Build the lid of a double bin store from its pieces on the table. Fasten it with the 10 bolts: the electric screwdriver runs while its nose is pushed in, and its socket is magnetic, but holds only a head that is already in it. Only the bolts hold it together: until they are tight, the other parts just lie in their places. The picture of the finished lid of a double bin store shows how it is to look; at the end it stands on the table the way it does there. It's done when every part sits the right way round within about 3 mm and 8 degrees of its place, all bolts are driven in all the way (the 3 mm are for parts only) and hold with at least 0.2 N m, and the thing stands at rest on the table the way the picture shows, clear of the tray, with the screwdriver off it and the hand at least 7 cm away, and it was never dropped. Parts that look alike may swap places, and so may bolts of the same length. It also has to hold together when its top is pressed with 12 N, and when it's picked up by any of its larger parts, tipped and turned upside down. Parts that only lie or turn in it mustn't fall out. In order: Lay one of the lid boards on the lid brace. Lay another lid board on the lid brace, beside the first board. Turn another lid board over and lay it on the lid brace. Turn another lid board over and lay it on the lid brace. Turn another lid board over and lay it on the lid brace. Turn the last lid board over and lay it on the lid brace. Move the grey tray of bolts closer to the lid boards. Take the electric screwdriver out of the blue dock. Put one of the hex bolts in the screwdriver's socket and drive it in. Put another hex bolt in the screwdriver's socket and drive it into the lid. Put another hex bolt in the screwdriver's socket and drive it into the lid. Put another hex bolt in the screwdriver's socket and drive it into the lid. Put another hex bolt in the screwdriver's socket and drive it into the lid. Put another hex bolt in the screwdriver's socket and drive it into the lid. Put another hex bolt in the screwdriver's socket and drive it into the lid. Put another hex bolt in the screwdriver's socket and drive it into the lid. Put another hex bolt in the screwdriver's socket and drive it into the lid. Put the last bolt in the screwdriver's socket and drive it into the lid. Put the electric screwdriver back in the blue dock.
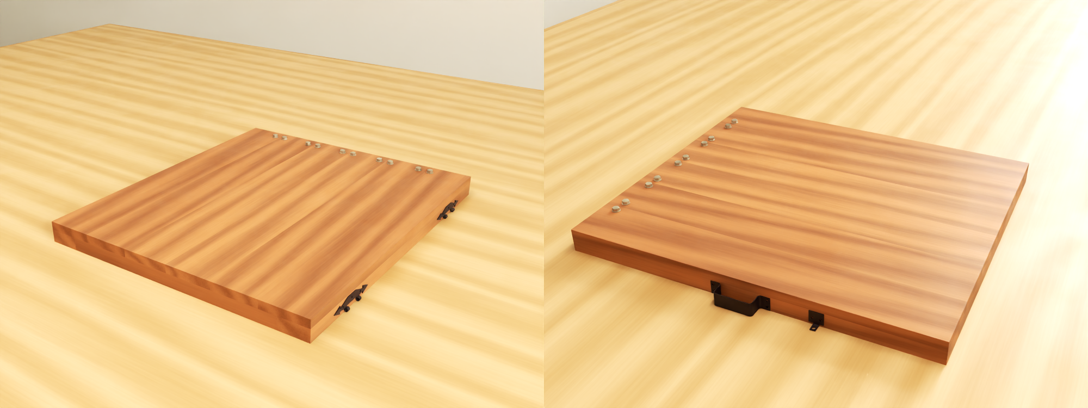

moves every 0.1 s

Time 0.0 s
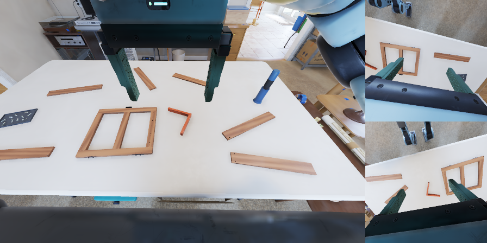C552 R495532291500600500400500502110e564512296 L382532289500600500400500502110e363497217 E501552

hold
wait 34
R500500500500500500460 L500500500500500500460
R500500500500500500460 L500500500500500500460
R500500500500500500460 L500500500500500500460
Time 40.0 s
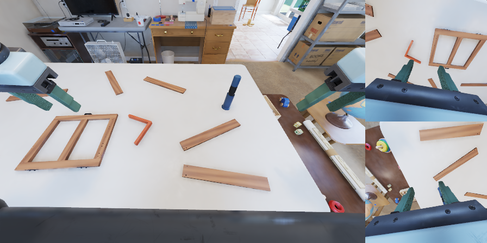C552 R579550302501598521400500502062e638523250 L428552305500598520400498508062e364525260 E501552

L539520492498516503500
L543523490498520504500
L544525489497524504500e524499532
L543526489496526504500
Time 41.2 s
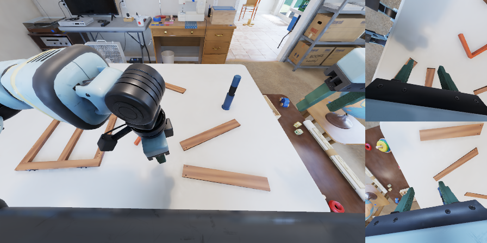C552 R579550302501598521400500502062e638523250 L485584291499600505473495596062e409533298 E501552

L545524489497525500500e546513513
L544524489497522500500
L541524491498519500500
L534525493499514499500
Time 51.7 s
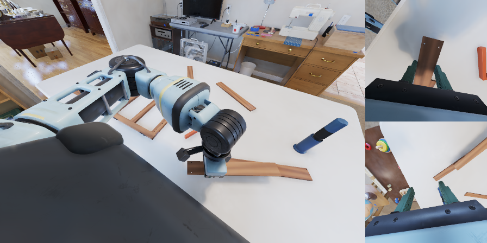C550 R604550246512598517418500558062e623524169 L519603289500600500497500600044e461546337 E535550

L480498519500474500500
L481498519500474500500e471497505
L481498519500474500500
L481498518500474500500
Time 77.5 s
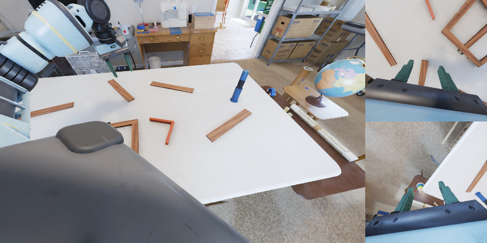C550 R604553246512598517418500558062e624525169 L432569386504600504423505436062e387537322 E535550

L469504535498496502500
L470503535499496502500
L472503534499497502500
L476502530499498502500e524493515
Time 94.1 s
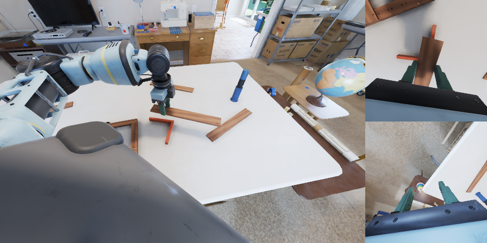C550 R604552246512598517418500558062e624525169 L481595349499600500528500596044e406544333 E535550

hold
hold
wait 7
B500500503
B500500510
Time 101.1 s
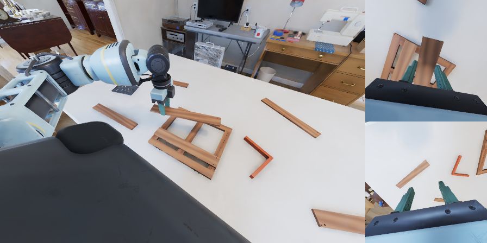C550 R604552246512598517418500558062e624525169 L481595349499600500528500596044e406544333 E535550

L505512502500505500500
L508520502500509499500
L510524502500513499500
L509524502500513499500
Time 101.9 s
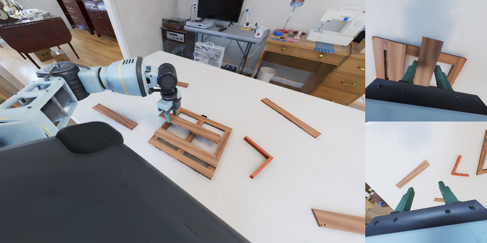C550 R604552246512598517418500558062e624525169 L487610351501600500552499586044e412550335 E535550

hold
hold
hold
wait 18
L501501495
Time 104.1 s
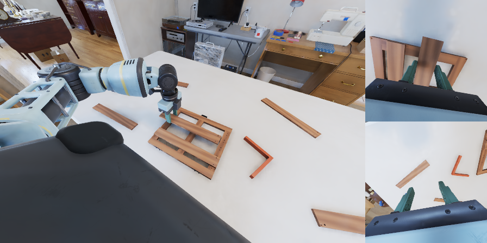C550 R604552246512598517418500558062e624525169 L488610351501600500552499585044e412551335 E535550

L502503489
L503505485
L504506483
L504506483
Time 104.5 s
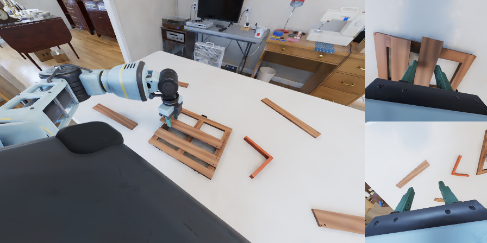C550 R604552246512598517418500558062e624525169 L489612345501600500552499585044e412552335 E535550

L504505484
L502505487
L500506493
L498506496
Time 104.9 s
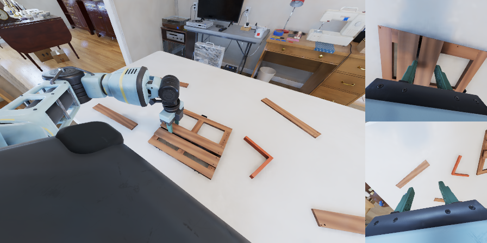C550 R604552246512598517418500558062e624525169 L490615340501600500552499585044e412553334 E535550

L498505496
L498502496
L498501497e499496500
L498501498
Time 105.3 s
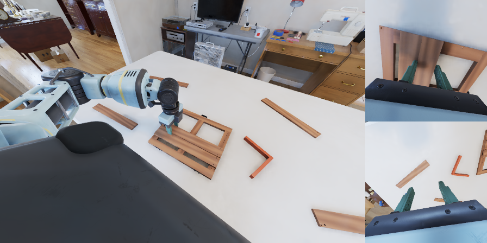C550 R604552246512598517418500558062e624525169 L489616338501600500552499585044e412553334 E535550

hold
L499501499499500501500
L500501499500501502500
hold
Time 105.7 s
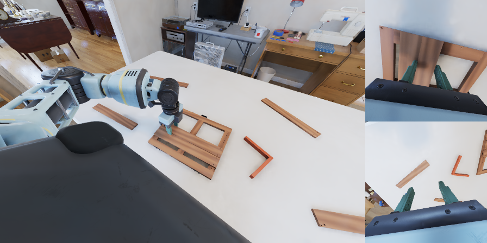C550 R604552246512598517418500558062e624525169 L489616338500600500552500585044e412553334 E535550

L500500500501501501500
hold
hold
hold
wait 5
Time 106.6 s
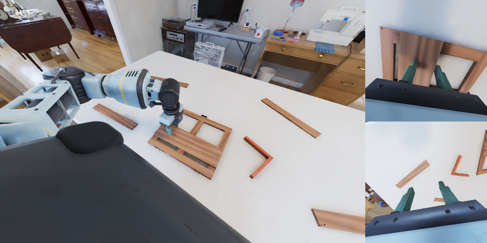C550 R604552246512598517418500558062e624525169 L489616338499600501552499585044e413553335 E535550

L500501500500501501514
L500501500500501501509
hold
hold
L500498500500500500509
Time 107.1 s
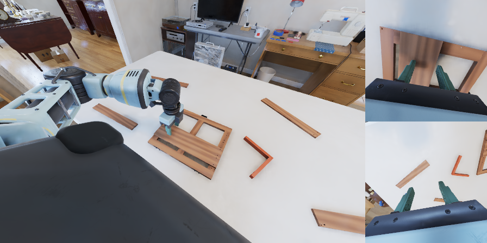C550 R604552246512598517418500558062e624525169 L489616338498600501553500585053e413553335 E535550

L500490500
L500478501
L498465501
L496456502
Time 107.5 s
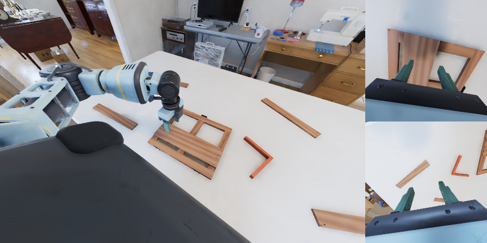C550 R604552246512598517418500558062e624525169 L489607338498600501553500585062e412550335 E535550

L495450504
L494451504500500500500
L494457504e497481500
L495465503
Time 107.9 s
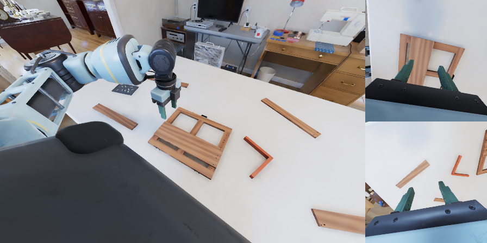C550 R604552246512598517418500558062e624525169 L486586340499600501553499585062e410542335 E535550

L496476502
L497486501
L499494501
hold
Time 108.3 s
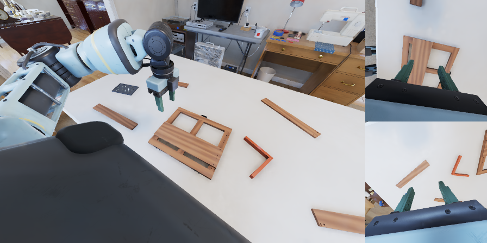C550 R604552246512598517418500558062e624525169 L485579341499600501553500585062e410539335 E535550

hold
hold
L500500500
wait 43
L499498499
L497493498502500499500
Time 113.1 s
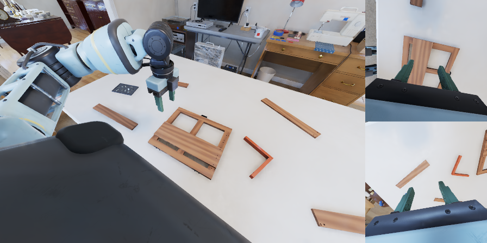C550 R604552246512598517418500558062e624525169 L485578341499600502553499585062e410539335 E535550

L495487496504501497500
L492479493506503494500
L489474491508503493500
L489476491508503494500
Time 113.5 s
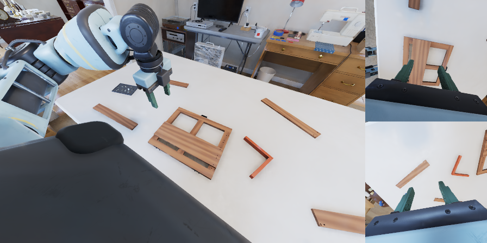C550 R604552246512598517418500558062e624525169 L481569337508599512555486582062e404537332 E535550

L492480493507503495500
L495486496504502497500
L496491498
L498496499501500500500
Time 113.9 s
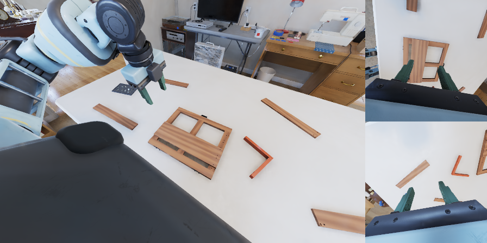C550 R604552246512598517418500558062e624525169 L478563336512598517556479580062e399535330 E535550

hold
L500500500
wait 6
B500501500
B498504500
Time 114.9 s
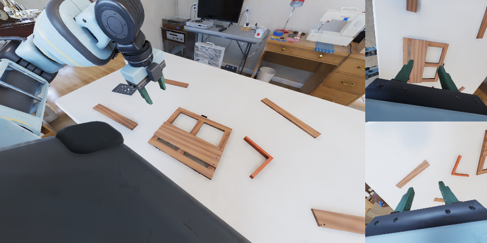C550 R604552246512598517418500558062e624525169 L478563336512598518556479580062e399535330 E535550

B496509500
B494514500
B493518499
B491522499
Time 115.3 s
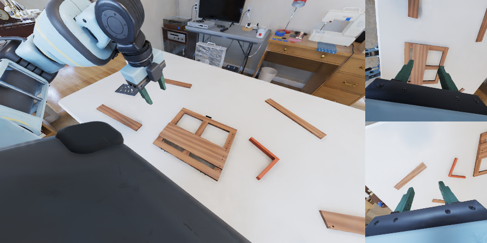C550 R604552246512598517418500558062e625525169 L478563336512598518556479580062e400535329 E535550

B489525499
B488528499
B487531499
B486533499
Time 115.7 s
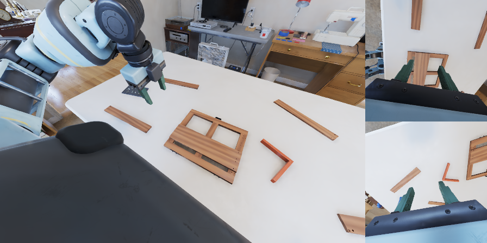C550 R604552246512598517418500558062e626525169 L478563336512598518556479580062e401535329 E535550

B485535499
B485536499
B485537499
B485537499
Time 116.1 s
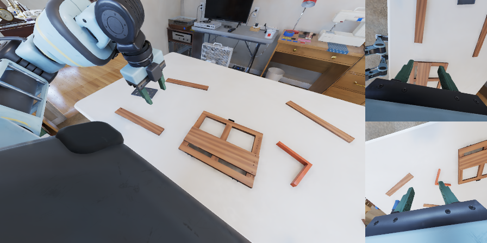C550 R604552246512598517418500558062e626525169 L478563336512598518556479580062e401535329 E535550

B485536499
B485535499
B486533499
B487531499
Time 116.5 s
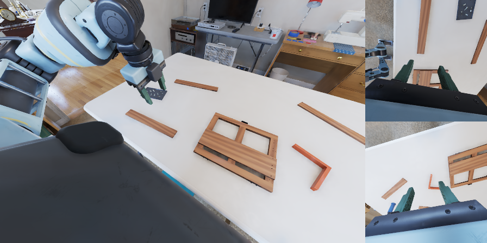C550 R604552246512598517418500558062e626525169 L478563336512598518556479580062e401535329 E535550

B488528500
B490525500
B491521499
B493517499
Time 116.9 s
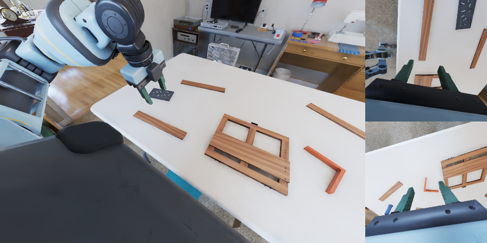C550 R604552246512598517418500558062e625525169 L478563336512598517556479580062e400535329 E535550

B495512500
B497508500
hold
hold
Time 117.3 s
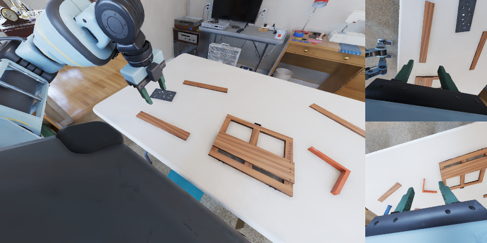C550 R604552246512598517418500558062e624525169 L478563336512598517556479580062e399535330 E535550

hold
hold
hold
hold
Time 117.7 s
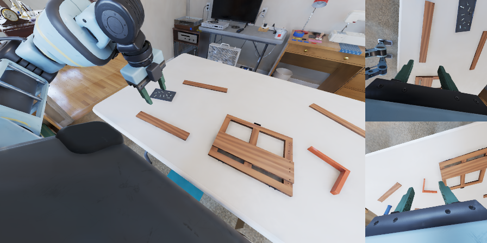C550 R604552246512598517418500558062e624525169 L478563336512598518556479580062e399535330 E535550

hold
hold
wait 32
L498503502
L493509507499500500500
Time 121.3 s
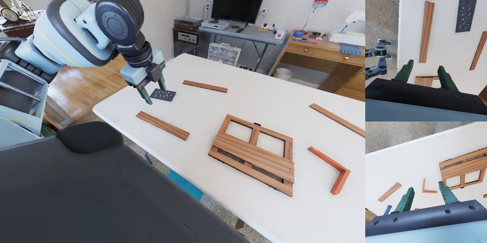C550 R604552246512598517418500558062e624525169 L478564336512598517556479580062e399535330 E535550

L486517512498499501500
L479525518497498502500
L475531522496498502500
L472533525495497503500
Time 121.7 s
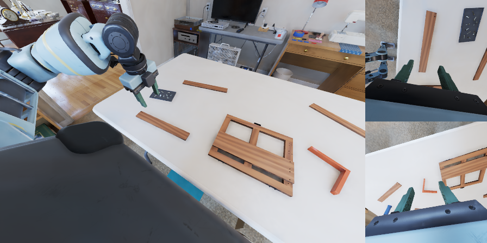C550 R604552246512598517418500558062e624525169 L468576345508599512555485582062e391538325 E535550

L472533525495497503500
L472534525495497503500
L472534525495497504500
L472534525495497504500
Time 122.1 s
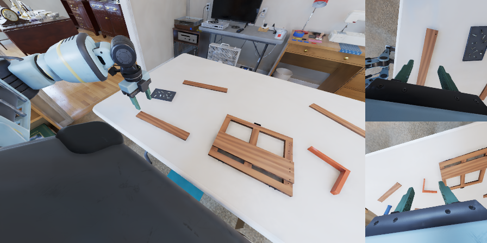C550 R604552246512598517418500558062e624525169 L456591356502600504551495586062e386541320 E535550

L475533523496498503500
L481532519498499502500
L488527513499499501500
L495521505
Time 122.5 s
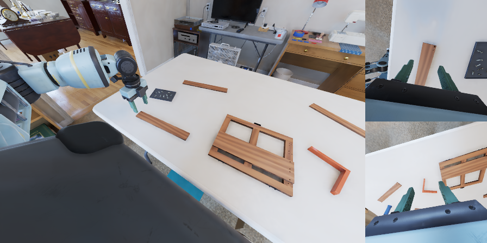C550 R604552246512598517418500558062e624525169 L448604363500600500550500587062e385543320 E535550

L499513501
L501505500
hold
L500500500
hold
L500500500
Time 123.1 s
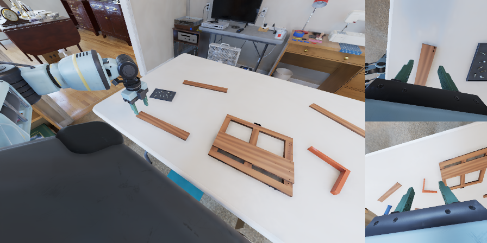C550 R604552246512598517418500558062e624525169 L449607363500600500550500587062e385544320 E535550

hold
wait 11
L500500500500500500496
L502505499
L505511497
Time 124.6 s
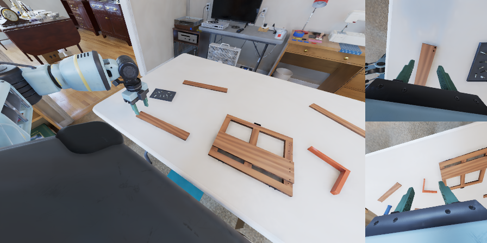C550 R604552246512598517418500558062e624525169 L449608363500600500550500587058e385544320 E535550

L508517496
L509520495e506502505
L508521496
L507518498
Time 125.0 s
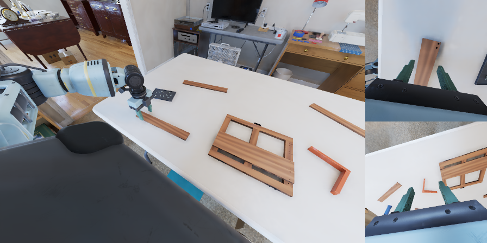C550 R604552246512598517418500558062e624525169 L453617361500600500550500587058e388546322 E535550

L503516498
L501512499
L500507500
hold
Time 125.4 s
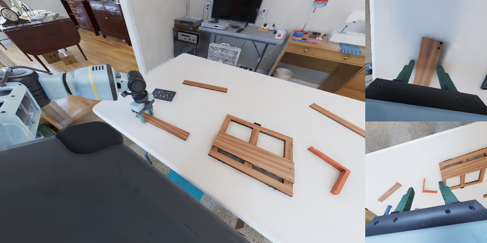C550 R604552246512598517418500558062e624525169 L453621361500600500550500587058e389547323 E535550

hold
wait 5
L500500500500500500460
L500500500500500500460
L500500500500500500460
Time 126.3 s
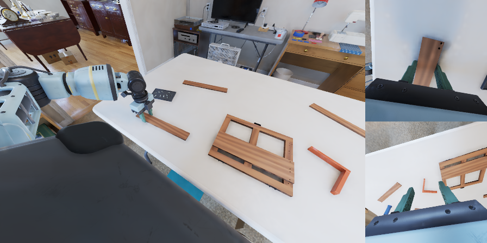C550 R604552246512598517418500558062e624525169 L453621361500600500550500587044e389547323 E535550

L500500500500500500490
L500500500500500500490
L500500500500500500490
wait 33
E495500
E474500
E443500
E412500
